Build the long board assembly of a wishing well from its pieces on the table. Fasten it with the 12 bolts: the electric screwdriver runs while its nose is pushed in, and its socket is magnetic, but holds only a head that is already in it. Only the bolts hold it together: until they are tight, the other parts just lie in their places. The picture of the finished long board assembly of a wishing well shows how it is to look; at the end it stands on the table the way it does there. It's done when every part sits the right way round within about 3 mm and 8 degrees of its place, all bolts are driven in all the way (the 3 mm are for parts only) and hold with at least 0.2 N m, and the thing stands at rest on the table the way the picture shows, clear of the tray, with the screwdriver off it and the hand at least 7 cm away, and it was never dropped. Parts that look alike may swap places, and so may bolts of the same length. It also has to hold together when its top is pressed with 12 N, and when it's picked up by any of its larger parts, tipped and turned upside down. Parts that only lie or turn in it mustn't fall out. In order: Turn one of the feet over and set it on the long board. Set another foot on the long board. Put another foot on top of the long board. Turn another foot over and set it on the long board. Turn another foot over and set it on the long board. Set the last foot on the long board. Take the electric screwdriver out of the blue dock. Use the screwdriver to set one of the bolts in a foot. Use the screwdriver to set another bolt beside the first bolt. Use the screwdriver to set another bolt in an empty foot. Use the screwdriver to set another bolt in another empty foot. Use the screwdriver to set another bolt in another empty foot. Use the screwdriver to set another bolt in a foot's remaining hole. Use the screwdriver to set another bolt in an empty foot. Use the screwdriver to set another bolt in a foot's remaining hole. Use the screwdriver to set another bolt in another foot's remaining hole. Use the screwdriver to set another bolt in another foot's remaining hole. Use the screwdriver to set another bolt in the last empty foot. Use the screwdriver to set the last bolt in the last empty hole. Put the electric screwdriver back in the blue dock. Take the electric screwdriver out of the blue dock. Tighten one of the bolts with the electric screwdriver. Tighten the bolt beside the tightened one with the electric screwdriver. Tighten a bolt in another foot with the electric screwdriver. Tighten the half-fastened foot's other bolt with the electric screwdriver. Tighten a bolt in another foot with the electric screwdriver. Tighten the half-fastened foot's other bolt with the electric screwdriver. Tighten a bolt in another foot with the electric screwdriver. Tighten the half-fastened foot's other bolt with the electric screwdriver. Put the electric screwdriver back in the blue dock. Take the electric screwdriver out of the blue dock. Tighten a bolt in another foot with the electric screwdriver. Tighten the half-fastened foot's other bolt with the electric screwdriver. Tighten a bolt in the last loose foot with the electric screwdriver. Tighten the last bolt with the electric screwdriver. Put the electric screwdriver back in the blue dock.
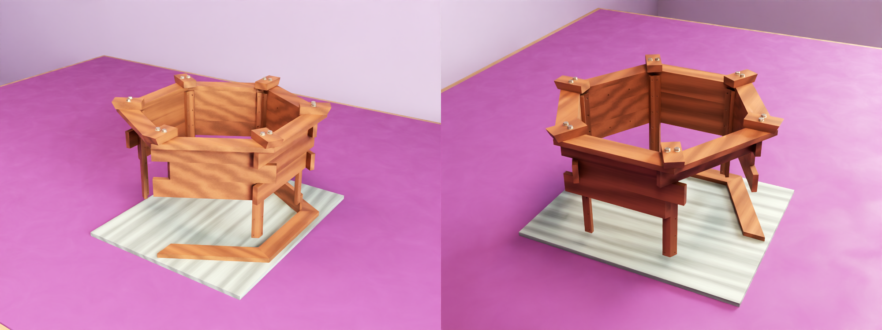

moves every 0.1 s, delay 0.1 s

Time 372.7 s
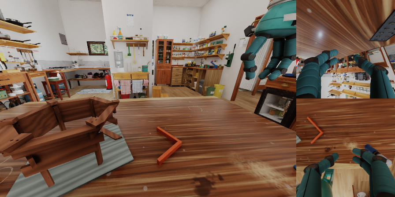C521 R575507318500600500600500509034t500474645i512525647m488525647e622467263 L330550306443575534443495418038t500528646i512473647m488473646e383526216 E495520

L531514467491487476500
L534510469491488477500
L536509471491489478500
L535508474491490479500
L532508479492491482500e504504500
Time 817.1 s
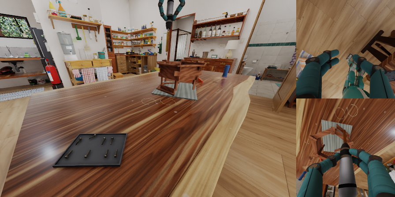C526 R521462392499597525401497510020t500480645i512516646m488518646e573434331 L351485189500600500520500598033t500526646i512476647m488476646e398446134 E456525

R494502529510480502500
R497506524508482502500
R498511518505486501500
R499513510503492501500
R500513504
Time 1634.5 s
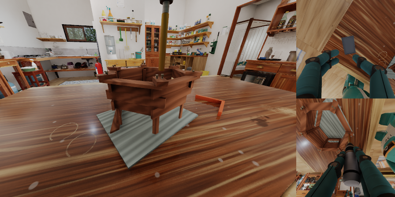C526 R506467300473596500522506403018t500493654i512528658m488529658e592408272 L352485266500600500565500576033t500526646i512476647m488476646e367446195 E485525

R503502503t501566450i499445481m499443480
R501503501t501566450i499445481m499443480
R500504500t501566450i499445481m499443480
R500504500t501566450i499445481m499443480
R500504500t501566450i499445481m499443480
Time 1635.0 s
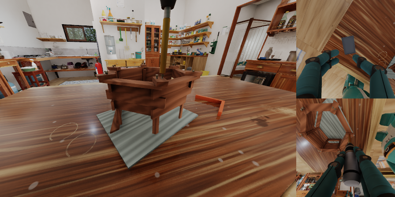C526 R507468300473596500522506403018t500493654i512528658m488529658e592408272 L352485266500600500565500576033t500526646i512476647m488476646e367446195 E485525

R500506500t501566450i499445481m499443480
R500508500t501566450i499445481m499443480
R500508500t501566450i499445481m499443480
R500508500t501566450i499445481m499443480
Rt501566450i499445481m499443480
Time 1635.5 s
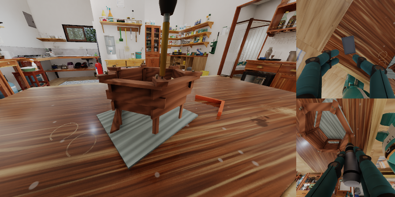C526 R507470301472596500522506403018t500493654i512528658m488529658e592408273 L352485266500600500565500576033t500526646i512476647m488476646e367446195 E485525

Rt501566450i499445481m499443480
Rt501566450i499445481m499443480
Rt501566450i499445481m499443480
Rt501566450i499445481m499443480
R500505500t501566450i499445481m499443480
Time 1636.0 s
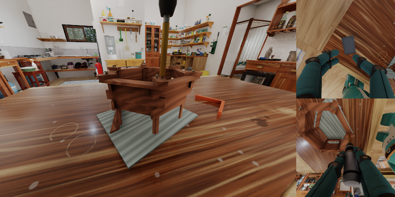C526 R507470301472596500522506403018t500493654i512528658m488529658e592408273 L352485266500600500565500576033t500526646i512476647m488476646e367446195 E485525

Rt501566450i499445481m499443480
R500506500t501566450i499445481m499443480
Rt501566450i499445481m499443480
Rt501566450i499445481m499443480
Rt501566450i499445481m499443480
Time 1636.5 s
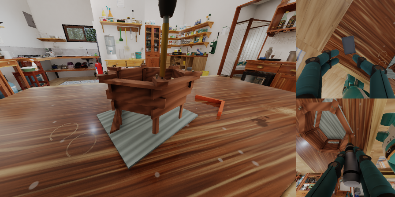C526 R507471301472596500522506403018t500493654i512528658m488529658e592408273 L352485266500600500565500576033t500526646i512476647m488476646e367446195 E485525

R501506500t501566450i499445481m499443480
Rt501566450i499445481m499443480
Rt501566450i499445481m499443480
Rt501566450i499445481m499443480
R501506500t501566450i499445481m499443480
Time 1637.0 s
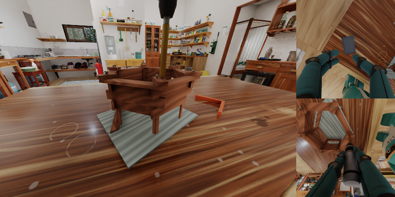C526 R507471301472596500522506403018t500493654i512528658m488529658e592409273 L352485266500600500565500576033t500526646i512476647m488476646e367446195 E485525

Rt501566450i499445481m499443480
Rt501566450i499445481m499443480
Rt501566450i499445481m499443480
Rt501566450i499445481m499443480
Rt501566450i499445481m499443480
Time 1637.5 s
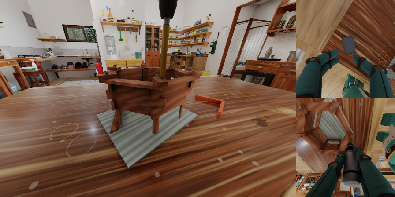C526 R507471301472596500522506403018t500493654i512528658m488529658e592409273 L352485266500600500565500576033t500526646i512476647m488476646e367446195 E485525

R501506500t501566450i499445481m499443480
Rt501566450i499445481m499443480
Rt501566450i499445481m499443480
R500506500t501566450i499445481m499443480
Rt501566450i499445481m499443480
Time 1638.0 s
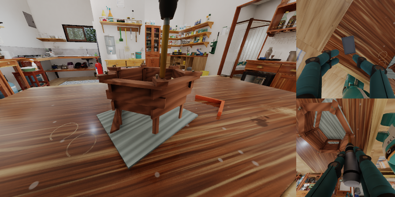C526 R507471301472596500522506403018t500493654i512528658m488529658e593409273 L352485266500600500565500576033t500526646i512476647m488476646e367446195 E485525

Rt501566450i499445481m499443480
Rt501566450i499445481m499443480
Rt501566450i499445481m499443480
Rt501566450i499445481m499443480
Rt501566450i499445481m499443480
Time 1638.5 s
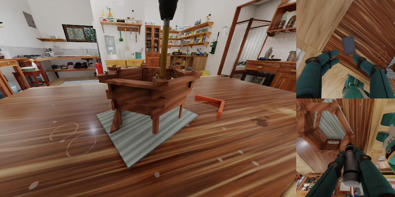C526 R507471301472596500522506403018t500493654i512528658m488529658e593409273 L352485266500600500565500576033t500526646i512476647m488476646e367446195 E485525

Rt501566450i499445481m499443480
Rt501566450i499445481m499443480
Rt501566450i499445481m499443480
Rt501566450i499445481m499443480
Rt501566450i499445481m499443480
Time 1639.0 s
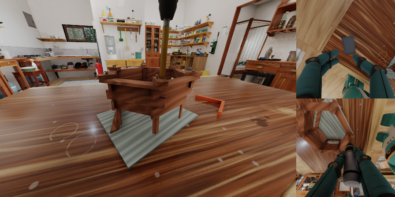C526 R507472301472596500522506403018t500493654i512528658m488529658e593409273 L352485266500600500565500576033t500526646i512476647m488476646e367446195 E485525

Rt501566450i499445481m499443480
Rt501566450i499445481m499443480
Rt501566450i499445481m499443480
Rt501566450i499445481m499443480
Rt501566450i499445481m499443480
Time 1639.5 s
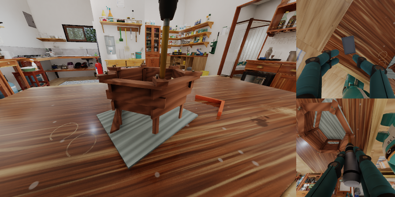C526 R507472301472596500522506403018t500493654i512528658m488529658e592409273 L352485266500600500565500576033t500526646i512476647m488476646e367446195 E485525

Rt501566450i499445481m499443480
Rt501566450i499445481m499443480
Rt501566450i499445481m499443480
Rt501566450i499445481m499443480
Rt501566450i499445481m499443480
Rt501566450i499445481m499443480
Rt501566450i499445481m499443480
Rt501566450i499445481m499443480
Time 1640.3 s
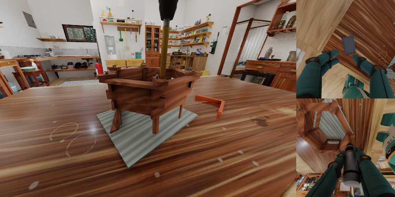C526 R507472301472596500522506403018t500493654i512528658m488529658e592409273 L352485266500600500565500576033t500526646i512476647m488476646e367446195 E485525

Rt501566450i499445481m499443480
Rt501566450i499445481m499443480
Rt501566450i499445481m499443480
Rt501566450i499445481m499443480
Rt501566450i499445481m499443480
Rt501566450i499445481m499443480
Rt501566450i499445481m499443480
Rt501566450i499445481m499443480
Rt501566450i499445481m499443480
Rt501566450i499445481m499443480
Rt501566450i499445481m499443480
Rt501566450i499445481m499443480
Rt501566450i499445481m499443480
Rt501566450i499445481m499443480
Rt501566450i499445481m499443480
Rt501566450i499445481m499443480
Rt501566450i499445481m499443480
Rt501566450i499445481m499443480
Rt501566450i499445481m499443480
Rt501566450i499445481m499443480
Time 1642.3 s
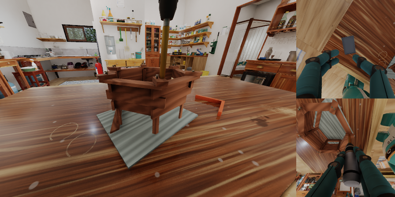C526 R507472301472596500522506403018t500493654i512528658m488529658e592409273 L352485266500600500565500576033t500526646i512476647m488476646e367446195 E485525

Rt501566450i499445481m499443480
Rt501566450i499445481m499443480
Rt501566450i499445481m499443480
R500500500t501566450i499445481m499443480
R500493500t501566450i499445481m499443480
R499490499501500499500t501566450i499445481m499443480e499500501
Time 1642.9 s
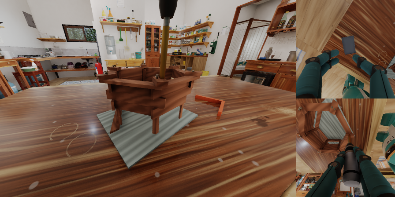C526 R507471301472596500522506403018t500493654i512528658m488529658e592409273 L352485266500600500565500576033t500526646i512476647m488476646e367446195 E485525

R496487499t501566450i499445481m499443480
R494490498t501566450i499445481m499443480e494499503
R492496498500500499500t501566450i499445481m499443480
R494499499t501566450i499445481m499443480e495501504
Rt501566450i499445481m499443480
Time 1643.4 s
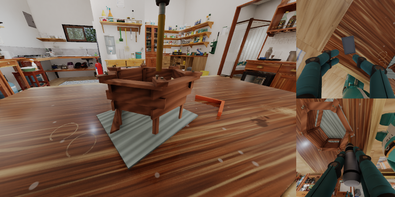C526 R505467300474597501522507403018t500493654i512528658m488529658e590408273 L352485266500600500565500576033t500526646i512476647m488476646e367446195 E485525

Rt501566450i499445481m499443480
Rt501566450i499445481m499443480
Rt501566450i499445481m499443480
R500500500t501566450i499445481m499443480
Rt501566450i499445481m499443480
Rt501566450i499445481m499443480
Rt501566450i499445481m499443480
Rt501566450i499445481m499443480
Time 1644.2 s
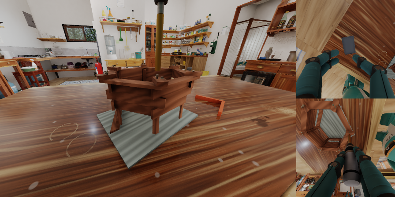C526 R504467300474597501522507403018t500493654i512528658m488529658e590408274 L352485266500600500565500576033t500526646i512476647m488476646e367446195 E485525

Rt501566450i499445481m499443480
Rt501566450i499445481m499443480
Rt501566450i499445481m499443480
Rt501566450i499445481m499443480
Rt501566450i499445481m499443480
Rt501566450i499445481m499443480
Rt501566450i499445481m499443480
Rt501566450i499445481m499443480
Rt501566450i499445481m499443480
Rt501566450i499445481m499443480
Rt501566450i499445481m499443480
Rt501566450i499445481m499443480
Rt501566450i499445481m499443480
Rt501566450i499445481m499443480
Rt501566450i499445481m499443480
Rt501566450i499445481m499443480
Rt501566450i499445481m499443480
Rt501566450i499445481m499443480
Rt501566450i499445481m499443480
Rt501566450i499445481m499443480
Rt501566450i499445481m499443480
Rt501566450i499445481m499443480
Rt501566450i499445481m499443480
Rt501566450i499445481m499443480
Rt501566450i499445481m499443480
Rt501566450i499445481m499443480
Rt501566450i499445481m499443480
Rt501566450i499445481m499443480
Rt501566450i499445481m499443480
Rt501566450i499445481m499443480
Rt501566450i499445481m499443480
Rt501566450i499445481m499443480
Rt501566450i499445481m499443480
Rt501566450i499445481m499443480
Rt501566450i499445481m499443480
Rt501566450i499445481m499443480
R500500500t501566450i499445481m499443480
R500501500t501566450i499445481m499443480
R500503500t501566450i499445481m499443480
R500504499t501566450i499445481m499443480
R500504499t501566450i499445481m499443480
R500503500t501566450i499445481m499443480
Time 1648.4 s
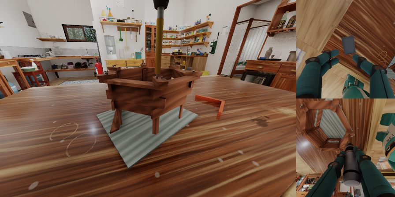C526 R504468300474597501522507403018t500493654i512528658m488529658e590409274 L352485266500600500565500576033t500526646i512476647m488476646e367446195 E485525

R500504500t501566450i499445481m499443480
R500505500t501566450i499445481m499443480
R500506500t501566450i499445481m499443480
R500508500t501566450i499445481m499443480
R500507500t501566450i499445481m499443480
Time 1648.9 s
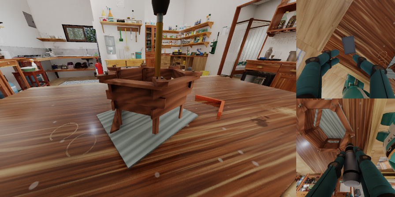C526 R504470300474596501522507403018t500493654i512528658m488529658e590409275 L352485266500600500565500576033t500526646i512476647m488476646e367446195 E485525

R500506501t501566450i499445481m499443480
Rt501566450i499445481m499443480
Rt501566450i499445481m499443480
Rt501566450i499445481m499443480
R501506500500500500500t501566450i499445481m499443480
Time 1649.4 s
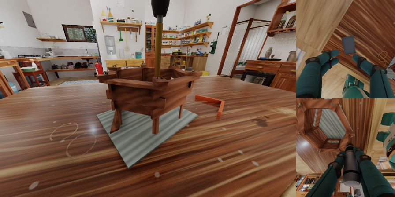C526 R504471300474597501522507403018t500493654i512528658m488529658e590409275 L352485266500600500565500576033t500526646i512476647m488476646e367446195 E485525

Rt501566450i499445481m499443480
Rt501566450i499445481m499443480
Rt501566450i499445481m499443480
Rt501566450i499445481m499443480
Rt501566450i499445481m499443480
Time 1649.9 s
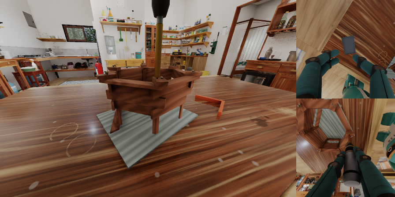C526 R504471300474596501522507403018t500493654i512528658m488529658e590409275 L352485266500600500565500576033t500526646i512476647m488476646e367446195 E485525

R500506500t501566450i499445481m499443480
Rt501566450i499445481m499443480
Rt501566450i499445481m499443480
Rt501566450i499445481m499443480
Rt501566450i499445481m499443480
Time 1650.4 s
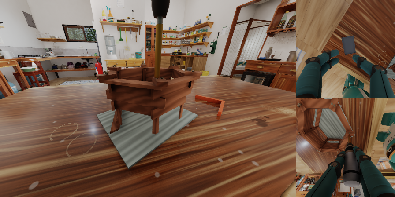C526 R504471300474596501522507403018t500493654i512528658m488529658e590409275 L352485266500600500565500576033t500526646i512476647m488476646e367446195 E485525

Rt501566450i499445481m499443480
Rt501566450i499445481m499443480
R500506500t501566450i499445481m499443480
Rt501566450i499445481m499443480
Rt501566450i499445481m499443480
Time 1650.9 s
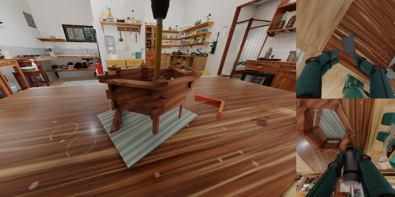C526 R504471300474596501522507403018t500493654i512528658m488529658e590409275 L352485266500600500565500576033t500526646i512476647m488476646e367446195 E485525

Rt501566450i499445481m499443480
Rt501566450i499445481m499443480
R500506500t501566450i499445481m499443480
Rt501566450i499445481m499443480
Rt501566450i499445481m499443480
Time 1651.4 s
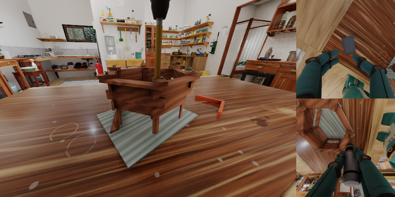C526 R504471300474596501522507403018t500493654i512528658m488529658e590409275 L352485266500600500565500576033t500526646i512476647m488476646e367446195 E485525

Rt501566450i499445481m499443480
Rt501566450i499445481m499443480
R501505500t501566450i499445481m499443480
Rt501566450i499445481m499443480
Rt501566450i499445481m499443480
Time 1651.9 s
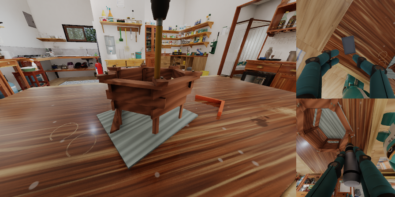C526 R504472300474596501522507403019t500493654i512528658m488529658e590409275 L352485266500600500565500576033t500526646i512476647m488476646e367446195 E485525

Rt501566449i499446481m499443480
Rt501566450i499446481m499443480
Rt501566449i499446481m499443480
Rt501566450i499446481m499443480
Rt501566449i499446481m499443480
Rt501566450i499446481m499443480
Rt501566449i499446481m499443480
Rt501566450i499446481m499443480
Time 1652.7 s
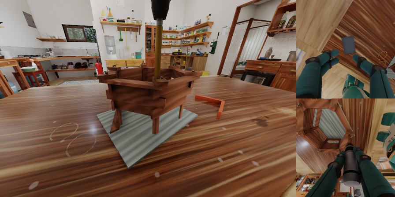C526 R504472300474596501522507403018t500493654i512528658m488529658e590409275 L352485266500600500565500576033t500526646i512476647m488476646e367446195 E485525

Rt501566449i499446481m499443480
Rt501566450i499446481m499443480
Rt501566449i499446481m499443480
Rt501566450i499446481m499443480
Rt501566449i499446481m499443480
Rt501566450i499446481m499443480
Rt501566449i499446481m499443480
Rt501566450i499446481m499443480
Rt501566449i499446481m499443480
Rt501566450i499446481m499443480
Rt501566449i499446481m499443480
Rt501566450i499446481m499443480
Rt501566449i499446481m499443480
Rt501566450i499446481m499443480
Rt501566449i499446481m499443480
Rt501566450i499446481m499443480
Rt501566449i499446481m499443480
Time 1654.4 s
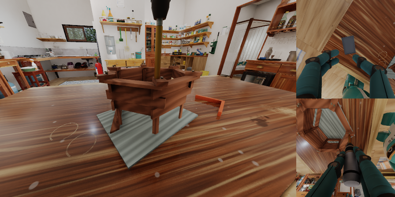C526 R504472300474596501522507403018t500493654i512528658m488529658e590409275 L352485266500600500565500576033t500526646i512476647m488476646e367446195 E485525

Rt501566450i499446481m499443480
Rt501566449i499446481m499443480
Rt501566450i499446481m499443480
Rt501566449i499446481m499443480
Rt501566450i499446481m499443480
Rt501566449i499446481m499443480
Rt501566450i499446481m499443480
Rt501566449i499446481m499443480
Rt501566450i499446481m499443480
Rt501566449i499446481m499443480
Rt501566450i499446481m499443480
Rt501566449i499446481m499443480
Rt501566450i499446481m499443480
Rt501566449i499446481m499443480
Rt501566450i499446481m499443480
Rt501566449i499446481m499443480
Rt501566450i499446481m499443480
Rt501566449i499446481m499443480
Rt501566450i499446481m499443480
Rt501566449i499446481m499443480
Rt501566450i499446481m499443480
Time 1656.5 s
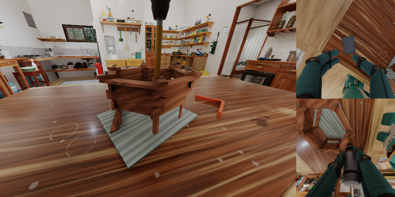C526 R504472300474596501522507403018t500493654i512528658m488529658e590409275 L352485266500600500565500576033t500526646i512476647m488476646e367446195 E485525

Rt501566449i499446481m499443480
R500505500t501566450i499446481m499443480e502506506
Rt501566449i499446481m499443480e505513513
Rt501566450i499446481m499443480e506518516
Rt501566449i499446481m499443480e505519515
Rt501566450i499446481m499443480e504519515
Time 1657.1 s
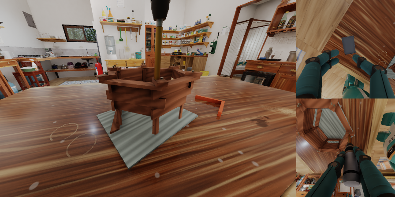C526 R504472300474596501522507403018t500493654i512528658m488529658e591413279 L352485266500600500565500576033t500526646i512476647m488476646e367446195 E485525

Rt501566449i499446481m499443480e504518514
Rt501566450i499446481m499443480e503518514
Rt501566449i499446481m499443480e502520514
Rt501566450i499446481m499443480e501520513
Rt501566449i499446481m499443480e500520513
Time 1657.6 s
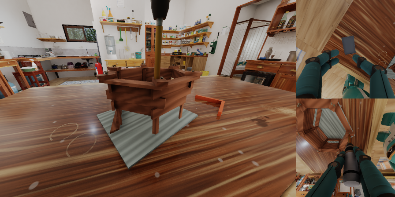C526 R504471300474596501522507403018t500493654i512528658m488529658e593423286 L352485266500600500565500576033t500526646i512476647m488476646e367446195 E485525

Rt501566450i499446481m499443480e499520513
Rt501566449i499446481m499443480e499521513
Rt501566450i499446481m499443480e498522513
Rt501566449i499446481m499443480e497522512
Rt501566450i499446481m499443480e496522511
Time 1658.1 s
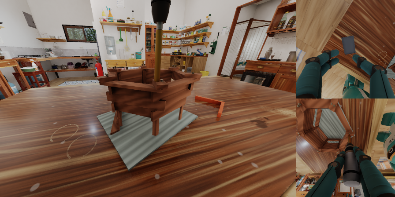C526 R504473299474596501522507403018t500493654i512528658m488529658e592435293 L352486265500600500565500576033t500526646i512476647m488476646e367448195 E485525

Rt501566449i499446481m499443480
R500505500t501566450i499446481m499443480
Rt501566449i499446481m499443480
Rt501566450i499446481m499443480
Rt501566449i499446481m499443480
Rt501566450i499446481m499443480
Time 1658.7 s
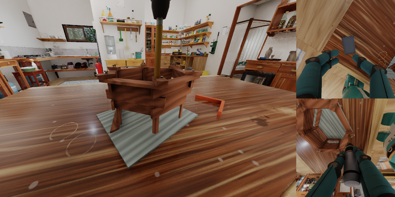C526 R504471300474596501522507403018t500493654i512528658m488529658e591438296 L352484266500600500565500576033t500526646i512476647m488476646e367446195 E485525

Rt501566449i499446481m499443480
Rt501566450i499446481m499443480
Rt502566449i499446481m499443480
Rt501566450i499446481m499443480
Rt502566449i499446481m499443480
Rt502566450i499446481m499443480
Rt502566449i499446481m499443480
Rt502566450i499446481m499443480
Rt502566449i499446481m499443480
Rt502566450i499446481m499443480
Rt502566449i499446481m499443480
Rt502566450i499446481m499443480
Rt502566449i499446481m499443480
Rt502566450i499446481m499443480
Rt502566449i499446481m499443480
Rt502566450i499446481m499443480
Rt502566449i499446481m499443480
Rt502566450i499446481m499443480
Rt502566449i499446481m499443480
Rt502566450i499446481m499443480
Rt502566449i499446481m499443480
Rt502566450i499446481m499443480
Rt502566449i499446481m499443480
Rt502566450i499446481m499443480
Rt502566449i498446481m499443480
Rt502566450i498446481m499443480
Rt502566449i498446481m499443480
Rt502566450i498446481m499443480
Rt502566449i498446481m499443480
Rt502566450i498446481m499443480
Rt502566449i498446481m499443480
Rt502566450i498446481m499443480
Rt502566449i498446481m499443480
Rt502566450i498446481m499443480
Rt502566449i498446481m499443480
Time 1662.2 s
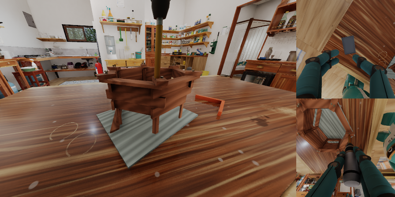C526 R504471300474596501522507403018t500493654i512528658m488529658e591438296 L352484266500600500565500576033t500526646i512476647m488476646e367446195 E485525

Rt502566450i498446481m498443480
Rt502566449i498446481m498443480
Rt502566450i498446481m498443480
Rt502566449i498446481m498443480
Rt502566450i498446481m498443480
Rt502566449i498446481m498443480
Rt502566450i498446481m498443480
Rt502566449i498446481m498443480
Rt502566450i498446481m498443480
Rt502566449i498446481m498443480
Rt502566450i498446481m498443480
Rt502566449i498446481m498443480
Rt502566450i498446481m498443480
Rt502566449i498446481m498443480
Rt502566450i498446481m498443480
Rt502566449i498446481m498443480
Rt502566450i498446481m498443480
Rt502566449i498446481m498443480
Rt502566450i498446481m498443480
